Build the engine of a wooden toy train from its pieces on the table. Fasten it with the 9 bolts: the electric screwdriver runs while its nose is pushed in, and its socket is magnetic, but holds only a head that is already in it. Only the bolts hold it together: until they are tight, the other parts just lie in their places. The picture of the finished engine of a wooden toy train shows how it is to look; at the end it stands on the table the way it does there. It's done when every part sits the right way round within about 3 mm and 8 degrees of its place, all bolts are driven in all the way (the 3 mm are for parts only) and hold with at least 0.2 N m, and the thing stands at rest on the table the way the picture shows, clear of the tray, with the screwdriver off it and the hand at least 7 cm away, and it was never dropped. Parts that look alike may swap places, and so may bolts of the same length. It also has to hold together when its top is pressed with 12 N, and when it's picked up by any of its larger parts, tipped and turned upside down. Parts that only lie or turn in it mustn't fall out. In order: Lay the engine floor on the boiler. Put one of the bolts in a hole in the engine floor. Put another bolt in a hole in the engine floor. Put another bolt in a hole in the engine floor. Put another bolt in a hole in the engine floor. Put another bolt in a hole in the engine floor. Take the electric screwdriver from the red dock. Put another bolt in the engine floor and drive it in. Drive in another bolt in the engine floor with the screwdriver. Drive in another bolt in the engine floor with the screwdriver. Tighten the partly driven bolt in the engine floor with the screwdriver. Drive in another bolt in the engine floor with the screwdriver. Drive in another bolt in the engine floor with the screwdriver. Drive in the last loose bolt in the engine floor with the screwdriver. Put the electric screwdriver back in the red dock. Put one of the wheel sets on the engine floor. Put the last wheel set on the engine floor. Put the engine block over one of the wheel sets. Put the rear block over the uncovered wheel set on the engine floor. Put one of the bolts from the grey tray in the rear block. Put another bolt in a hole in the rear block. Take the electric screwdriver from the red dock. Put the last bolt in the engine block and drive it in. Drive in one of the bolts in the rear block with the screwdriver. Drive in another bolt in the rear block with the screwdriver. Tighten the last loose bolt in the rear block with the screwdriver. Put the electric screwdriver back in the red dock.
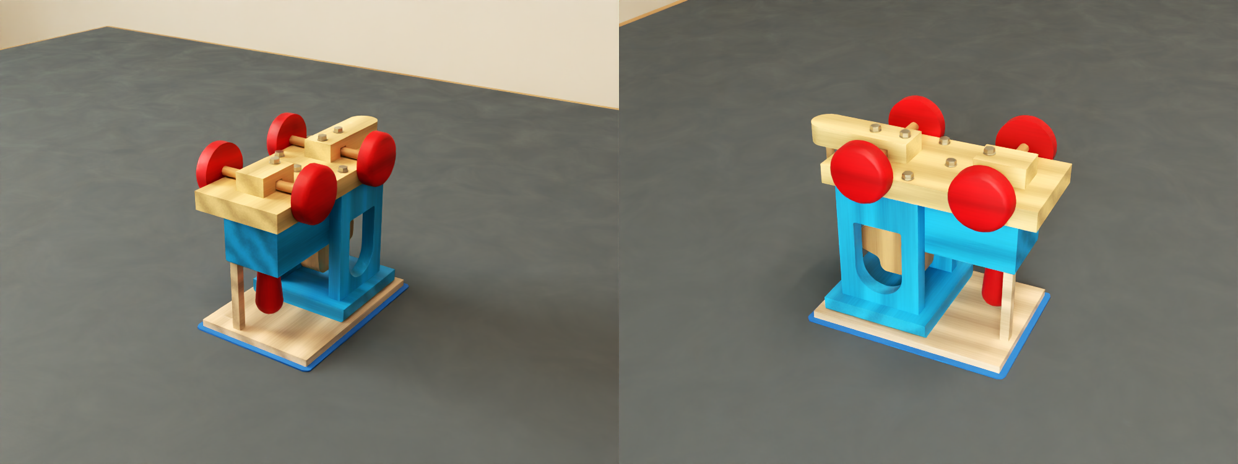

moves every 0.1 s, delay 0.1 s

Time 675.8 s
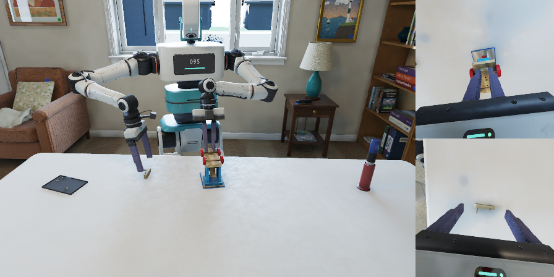C525 R431650515517598498489500401111e357572557 L499635518505594466599501515020e564585569

hold
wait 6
L500500500501500500515
L500500500501500500509
hold
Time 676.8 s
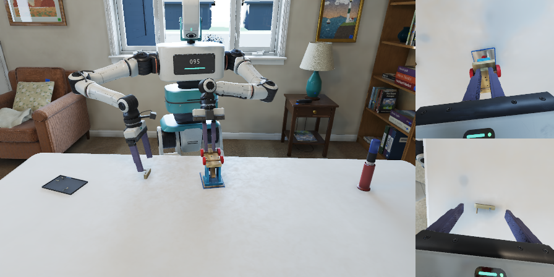C525 R431650514517598498489500401111e357572557 L499635518504594467599501515027e564585569

hold
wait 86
R500501500500500500496
R500503500
R500506501500500500485
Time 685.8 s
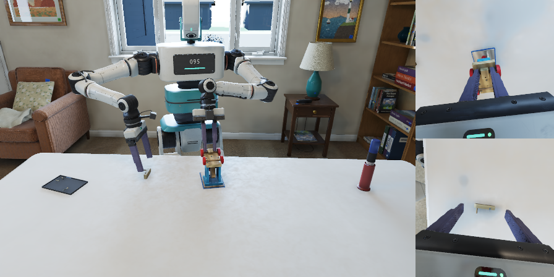C525 R431650514517598498489500401111e357573557 L499635518504594467599500515029e564585569

R501509501
R501512500500500500484
R501513500
R501513500500499500497
